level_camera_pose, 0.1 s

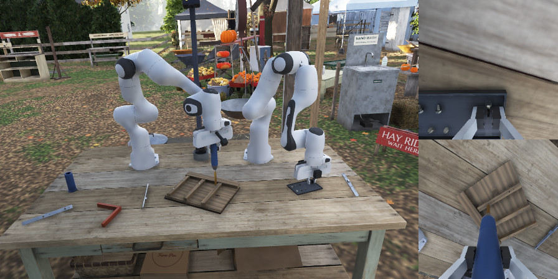R -7 551 1225, 1 100 0, -86 0 -51, 32. L 491 782 1273, 0 100 0, 95 0 30, 9. Camera 798, -2 38 93, 100 5 0
R498638556501600500414500449032 L623696568500600500595500530009

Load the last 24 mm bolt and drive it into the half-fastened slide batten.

R498638556501600500414500449000 L623695568500600500595500530010
